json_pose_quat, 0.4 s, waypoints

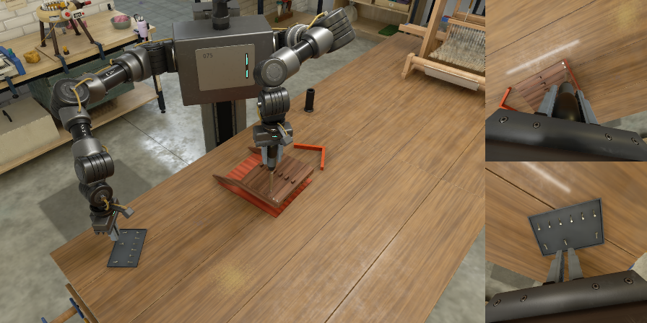R 579 -444 54, 0 1 -100, 98 -20 -1, 9. L 533 81 249, 0 0 -100, 0 -100 0, 35. Base. Camera 1377 -139 1008, -74 11 -66, 17 98 -3
{"right": {"position": [0.579, -0.444, 0.054], "rotation": [0.004, -0.775, -0.631, -0.001], "gripper": 0.009}, "left": {"position": [0.533, 0.081, 0.249], "rotation": [0.001, -1.000, 0.000, 0.001], "gripper": 0.035}, "base": [0.000, 0.000, 0.000]}

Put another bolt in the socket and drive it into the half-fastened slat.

{"right": {"position": [0.578, -0.444, 0.051], "rotation": [0.003, -0.775, -0.631, -0.002], "gripper": 0.010}, "left": {"position": [0.533, 0.080, 0.250], "gripper": 0.025}, "base": [0.000, 0.000, 0.001]}
